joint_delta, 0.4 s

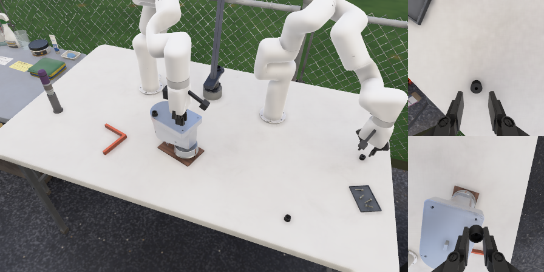R joints 79 23 -47 90 17 74 -60, 484 39 257, 0 1 -100, 100 0 0, 21. L joints -22 15 -48 134 18 37 -114, 206 744 67, 0 0 -100, -50 -87 0, 40. Camera 1255 409 1010, -66 -24 -71, -34 94 0

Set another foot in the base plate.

R501501503510501488500479 L501499500501500500500500
